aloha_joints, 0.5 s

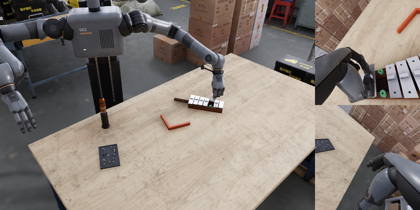R joints 26 91 -33 118 85 -45 7, 556 -321 259, 0 0 -100, 87 50 0, 96, tips 17 -13 122, 29 106 123, 6 107 125, -18 107 121. L joints -42 56 31 93 93 -49 -44, 290 650 83, 0 -1 -100, -99 10 0, 0, tips 17 -36 107, 25 -54 109, 6 -45 65, -13 -42 58. Torso joints 702. Base. Camera 1529 95 991, -80 13 -59, 17 99 -1
[-0.738, 0.975, 0.536, 1.631, 1.618, -0.861, -0.760, 0.00, 0.017, -0.036, 0.107, 0.025, -0.054, 0.109, 0.006, -0.045, 0.065, -0.013, -0.042, 0.058, 0.455, 1.593, -0.568, 2.057, 1.478, -0.784, 0.120, 1.00, 0.017, -0.013, 0.122, 0.029, 0.106, 0.123, 0.006, 0.107, 0.125, -0.018, 0.107, 0.121, 0.702, 0.000, 0.000, 0.000]

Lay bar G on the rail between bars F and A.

[-0.706, 0.964, 0.503, 1.595, 1.608, -0.849, -0.789, 0.00, 0.017, -0.039, 0.107, 0.025, -0.051, 0.107, 0.006, -0.045, 0.065, -0.013, -0.042, 0.058, 0.455, 1.592, -0.568, 2.057, 1.479, -0.785, 0.120, 1.00, 0.017, -0.013, 0.122, 0.029, 0.106, 0.124, 0.006, 0.107, 0.125, -0.018, 0.107, 0.121, 0.702, 0.000, 0.000, 0.000]
